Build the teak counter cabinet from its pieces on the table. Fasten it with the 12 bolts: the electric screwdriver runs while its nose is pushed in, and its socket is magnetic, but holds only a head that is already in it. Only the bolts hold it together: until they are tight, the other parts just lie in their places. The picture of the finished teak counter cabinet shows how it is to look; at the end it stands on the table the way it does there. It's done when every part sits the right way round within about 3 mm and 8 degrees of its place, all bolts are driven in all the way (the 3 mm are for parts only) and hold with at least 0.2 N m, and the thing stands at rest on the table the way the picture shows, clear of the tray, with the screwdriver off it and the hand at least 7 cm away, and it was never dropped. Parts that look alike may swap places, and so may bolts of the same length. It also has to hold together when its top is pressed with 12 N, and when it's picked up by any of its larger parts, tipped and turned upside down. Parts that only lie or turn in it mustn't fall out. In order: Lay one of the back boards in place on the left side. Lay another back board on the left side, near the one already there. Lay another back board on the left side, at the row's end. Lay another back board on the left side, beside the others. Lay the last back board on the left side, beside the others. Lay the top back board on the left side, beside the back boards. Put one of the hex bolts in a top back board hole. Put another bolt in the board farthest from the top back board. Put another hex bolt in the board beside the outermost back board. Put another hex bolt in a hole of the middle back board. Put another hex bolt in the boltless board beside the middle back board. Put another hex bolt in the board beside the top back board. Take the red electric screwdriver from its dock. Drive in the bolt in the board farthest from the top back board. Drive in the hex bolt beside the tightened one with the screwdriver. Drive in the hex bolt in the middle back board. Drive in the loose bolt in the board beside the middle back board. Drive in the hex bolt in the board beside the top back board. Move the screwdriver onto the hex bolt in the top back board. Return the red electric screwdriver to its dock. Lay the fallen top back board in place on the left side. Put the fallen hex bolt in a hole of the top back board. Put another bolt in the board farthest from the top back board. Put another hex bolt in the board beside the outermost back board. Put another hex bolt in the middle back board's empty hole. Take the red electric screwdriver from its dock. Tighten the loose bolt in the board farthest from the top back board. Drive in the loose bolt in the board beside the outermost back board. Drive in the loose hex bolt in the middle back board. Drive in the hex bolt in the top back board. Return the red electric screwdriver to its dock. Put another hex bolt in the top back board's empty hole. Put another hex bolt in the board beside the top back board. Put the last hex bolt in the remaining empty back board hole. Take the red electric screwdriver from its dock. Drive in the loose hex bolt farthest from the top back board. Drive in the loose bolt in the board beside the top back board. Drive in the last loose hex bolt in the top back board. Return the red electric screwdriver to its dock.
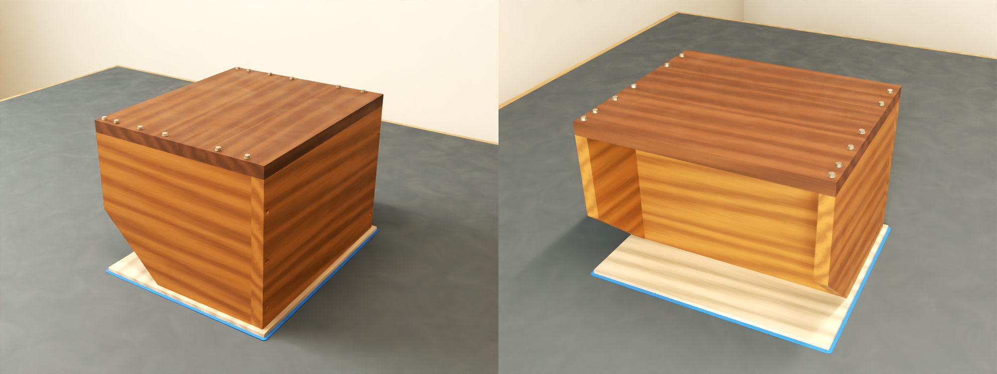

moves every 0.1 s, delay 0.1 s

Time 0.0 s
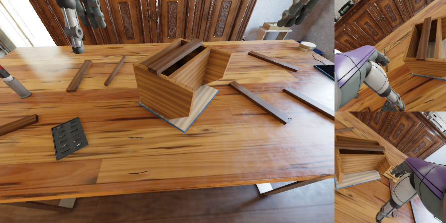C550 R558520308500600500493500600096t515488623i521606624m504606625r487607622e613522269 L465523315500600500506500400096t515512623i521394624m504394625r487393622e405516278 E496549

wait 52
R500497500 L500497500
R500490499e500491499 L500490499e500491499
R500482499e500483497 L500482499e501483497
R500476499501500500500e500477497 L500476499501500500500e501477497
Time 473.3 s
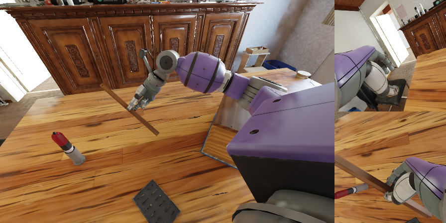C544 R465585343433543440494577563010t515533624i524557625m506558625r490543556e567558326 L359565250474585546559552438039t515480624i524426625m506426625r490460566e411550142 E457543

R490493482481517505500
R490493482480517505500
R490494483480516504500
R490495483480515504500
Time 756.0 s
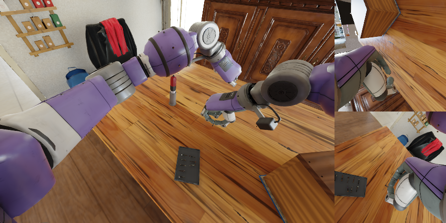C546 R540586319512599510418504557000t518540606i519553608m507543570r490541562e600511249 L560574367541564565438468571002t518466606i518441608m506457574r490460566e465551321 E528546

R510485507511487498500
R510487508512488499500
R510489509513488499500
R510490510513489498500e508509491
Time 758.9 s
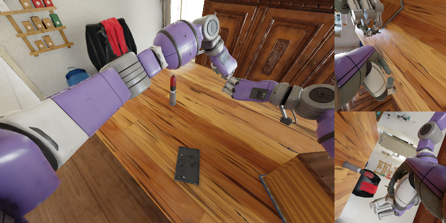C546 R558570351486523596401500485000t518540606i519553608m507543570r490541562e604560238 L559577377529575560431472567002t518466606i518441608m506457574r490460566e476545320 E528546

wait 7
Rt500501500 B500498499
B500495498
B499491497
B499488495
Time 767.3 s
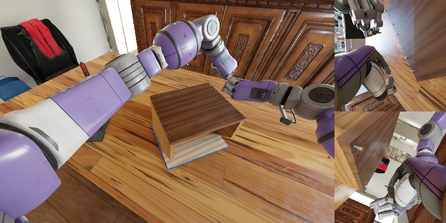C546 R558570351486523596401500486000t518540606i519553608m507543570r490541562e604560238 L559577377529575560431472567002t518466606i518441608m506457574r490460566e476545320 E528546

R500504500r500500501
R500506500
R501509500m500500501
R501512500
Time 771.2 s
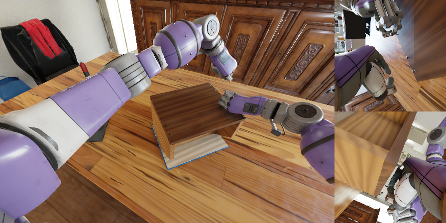C546 R559585351486524596401500486000t518540606i519553608m507543571r490541563e600569237 L559577377529575560431472567002t518466606i518441608m506457574r490460566e476545320 E528546

hold
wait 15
R499500500
Re502497501
hold
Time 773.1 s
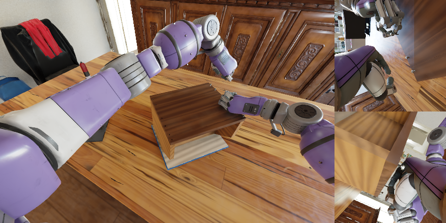C546 R559585351486524596401500485000t518540606i519553608m507543571r490541563e600569237 L559577377529575560431472567002t518466606i518441608m506457574r490460566e476545320 E528546

hold
hold
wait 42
R501501500
R501502500
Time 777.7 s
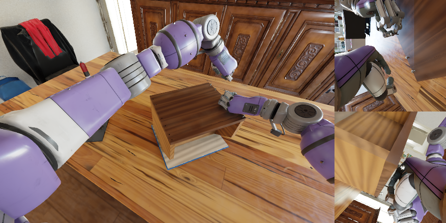C546 R559585351486523596401500486000t518540606i519553608m507543571r490541563e600568237 L559576377529575560431472567002t518466606i518441608m506457574r490460566e476545320 E528546

R501503500
hold
R500501500
hold
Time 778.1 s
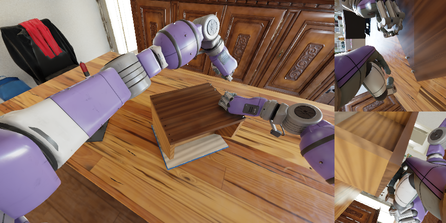C546 R559586351486523596401500486000t518540606i519553608m507543571r490541563e600569237 L559576377529575560431472567002t518466606i518441608m506457574r490460566e476545320 E528546

hold
hold
hold
hold
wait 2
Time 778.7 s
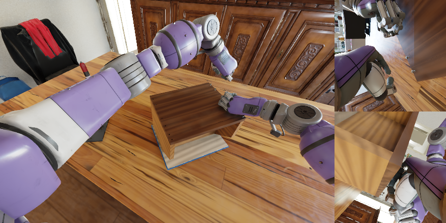C546 R559586351486524596401500486000t518540606i519553608m507543571r490541563e600569237 L559576377529575560431472567002t518466606i518441608m506457574r490460566e476545320 E528546

hold
hold
hold
hold
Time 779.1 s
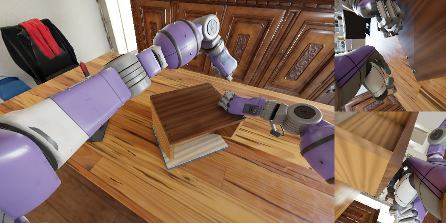C546 R559586351486524596401500486000t518540606i519553608m507543571r490541563e600569237 L559576377529575560431472567002t518466606i518441608m506457574r490460566e476545320 E528546

R500499500
R500498500
hold
hold
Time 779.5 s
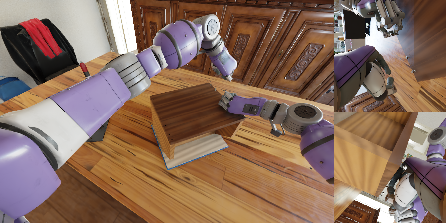C546 R559585351486523596401500486000t518540606i519553608m507543571r490541563e600569237 L559576377529575560431472567002t518466606i518441608m506457574r490460566e476545320 E528546

hold
hold
hold
hold
hold
hold
hold
hold
hold
hold
hold
hold
hold
hold
hold
hold
hold
hold
hold
hold
hold
hold
hold
hold
hold
R500501500
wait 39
Ri500499500
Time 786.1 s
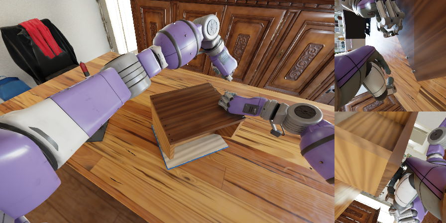C546 R559585351486523596401500486000t518540606i519553608m507543571r490541563e600569237 L559576377529575560431472567002t518466606i518441608m506457574r490460566e476545320 E528546

hold
hold
hold
hold
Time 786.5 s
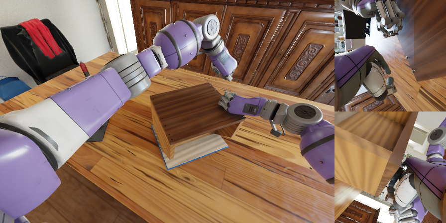C546 R559585351486523596401500486000t518540606i519553608m507543571r490541563e600569237 L559576377529575560431472567002t518466606i518441608m506457574r490460566e476545320 E528546

hold
R500502500
R500503500
hold
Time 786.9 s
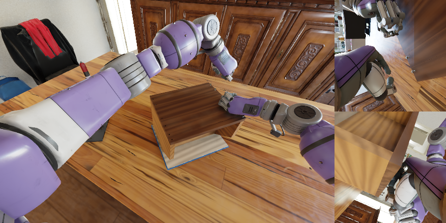C546 R559586351486524596401500486000t518540606i519553608m507543571r490541563e600569237 L559576377529575560431472567002t518466606i518441608m506457574r490460566e476545320 E528546

hold
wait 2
Ri500499499
hold
hold
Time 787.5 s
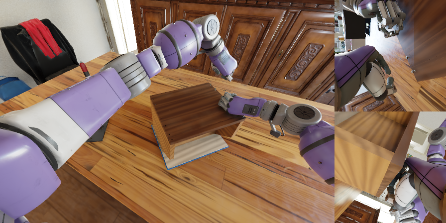C546 R559586351486524596401500486000t518540606i519553608m507543571r490541563e600569237 L559576377529575560431472567002t518466606i518441608m506457574r490460566e476545320 E528546

hold
hold
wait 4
R500499500
R500498500
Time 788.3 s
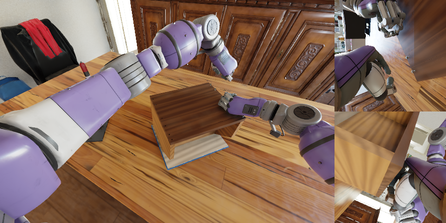C546 R559586351486524596401500486000t518540606i519553608m507543571r490541563e600569237 L559576377529575560431472567002t518466606i518441608m506457574r490460566e476545320 E528546

R500498500
hold
hold
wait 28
R499501499
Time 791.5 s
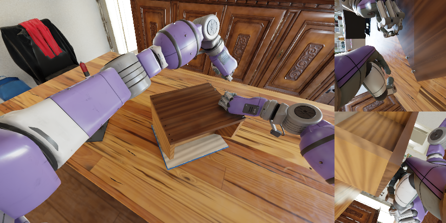C546 R559585351486523596401500486000t518540606i519553608m507543571r490541563e600569237 L559576377529575560431472567002t518466606i518441608m506457574r490460566e476545320 E528546

hold
hold
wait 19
R500497500
R500494500
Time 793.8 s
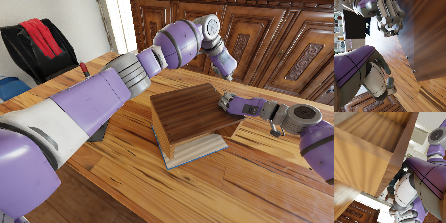C546 R559586351486524596401500486000t518540606i519553608m507543571r490541563e600569237 L559576377529575560431472567002t518466606i518441608m506457574r490460566e476545320 E528546

R500491500
R500489500
R500491500
R500493500
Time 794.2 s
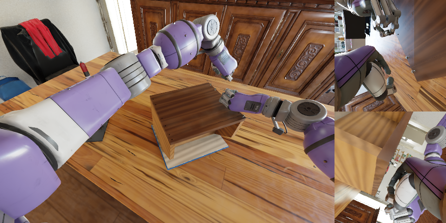C546 R559581351486523596401500486000t518540606i519553608m507543571r490541563e601567237 L559576377529575560431472567002t518466606i518441608m506457574r490460566e476545320 E528546

hold
hold
hold
hold
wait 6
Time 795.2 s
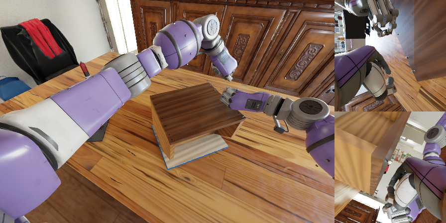C546 R559580351486523596401500486000t518540606i519553608m507543571r490541563e602567237 L559576377529575560431472567002t518466606i518441608m506457574r490460566e476545320 E528546

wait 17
L497500500500498498500
L494500499500495496500
L488500500501490491500
L483499500501485486500
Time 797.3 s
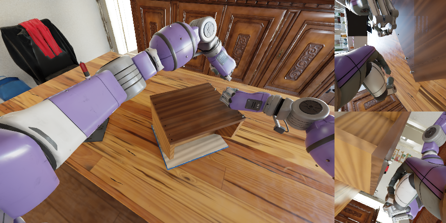C546 R559580351486523596401500486000t518540606i519553608m507543571r490541563e601567237 L557576377529573562426475563002t518466606i518441608m506457574r490460566e472547321 E528546

L479499499500483484500
L477499498500483483500
L477498498499483483500
L475498498498483482500
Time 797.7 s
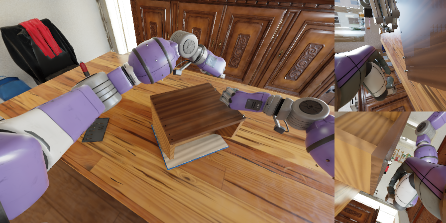C546 R559580351486523596401500485000t518540606i519553608m507543571r490541563e602567237 L547576377528566569409495542002t518466606i518441608m506457574r490460566e454557320 E528546

L474498498498483481500
L473498498498484481500
L473497498497485481500
L471497498495485481500
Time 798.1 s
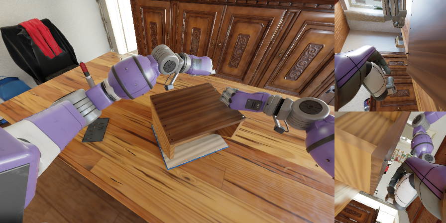C546 R559580351486523596401500485000t518540606i519553608m507543571r490541563e602567237 L536574376528561574404523518002t518466606i518441608m506457574r490460566e438567314 E528546

L468497498494485481500
L465496498493485480500
L464495498491486481500
L465495498490487482500
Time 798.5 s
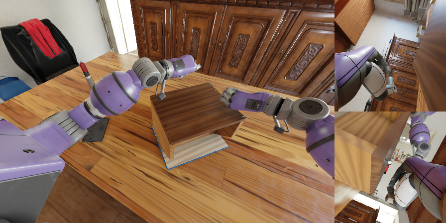C546 R559580351486523596401500485000t518540606i519553608m507543571r490541563e602567237 L522572375530560574414551494002t518466606i518441608m506457574r490460566e427577303 E528546

L463495498489487483500
L463495497487488484500
L460495496485488484500
L457494496483488485500
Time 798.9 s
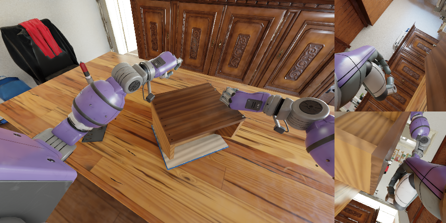C546 R559580351486523596401500485000t518540606i519553608m507543571r490541563e602567237 L505569373533565569433568468002t518466606i518441608m506457574r490460566e420584292 E528546

L457493496481489488500
L459493497481490491500
L458493497479491493500
L460492497479492495500
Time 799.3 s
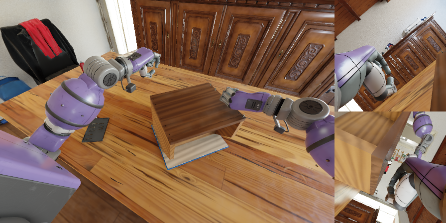C546 R559580351486523596401500485000t518540606i519553608m507543571r490541563e601567237 L486567371535576555453565440002t518466606i518441608m506457574r490460566e413584286 E528546

L470493497484494497500
L482496498490496498500
L492499500495498500500
L497500500
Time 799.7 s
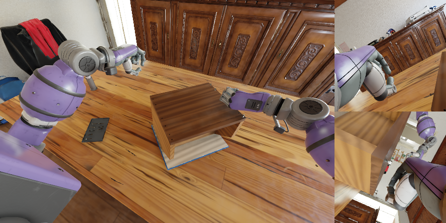C546 R559580351486523596401500486000t518540606i519553608m507543571r490541563e602567237 L475564369536584541461553425002t518466606i518441608m506457574r490460566e407578285 E528546

hold
L500500500500500500500
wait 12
R500500500499500500500
R499500500498501500500
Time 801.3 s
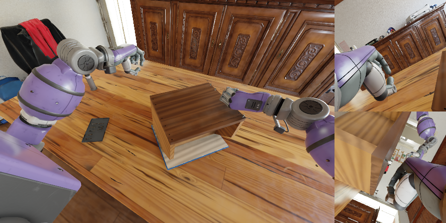C546 R559580351486524596401500486000t518540606i519553608m507543571r490541563e602567237 L475565369535585540461552424002t518466606i518441608m506457574r490460566e406578286 E528546

R499500499496501501500i501498499
R498499497494502501500m500500499
R497499496492503502500i500498499e508484501
R497499496490503502500
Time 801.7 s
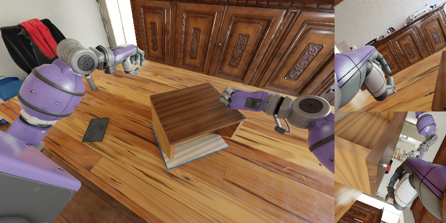C546 R558580350488530595401498488000t518540606i520553608m507543571r490541563e603564237 L475565369535585540461552424002t518466606i518441608m506457574r490460566e406578286 E528546

R497500496487503502500
R495499495485504503500
R496499495484505503500
R496499494484505503500
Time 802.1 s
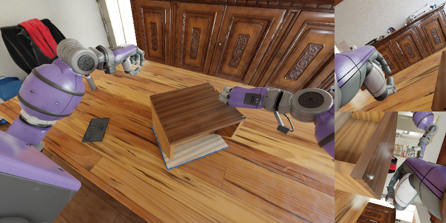C546 R557581348492548587400492495000t518540606i519553608m507543570r490541563e606555238 L475565369535585540461552424002t518466606i518441608m506457574r490460566e406578286 E528546

R496500494484505503500
R496500495483505503500
R496500495484504503500e498477510
R496500495484505503500 Le503502500
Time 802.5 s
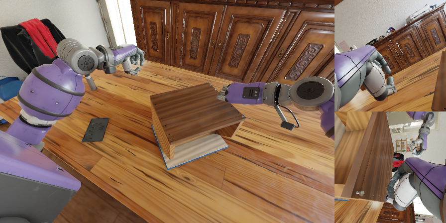C546 R555582345495568573401487505000t518540606i519553608m507543570r490541563e607545241 L475565369535585540461552424002t518466606i518441608m506457574r490460566e406578286 E528546

R496500496484505503500
R496501496485504503500
R496500496485504503500
R496500496484505503500
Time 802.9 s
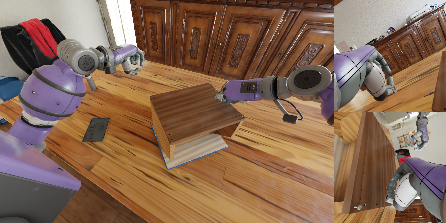C546 R553583342496583556402485515000t518540606i519553608m507543570r490541563e606538245 L475565369535585540461552424002t518466606i518441608m506457574r490460566e407579286 E528546

R496500496484505503500
R496501496484505503500
R496501496484505503500
R496500496484505503500e491490511
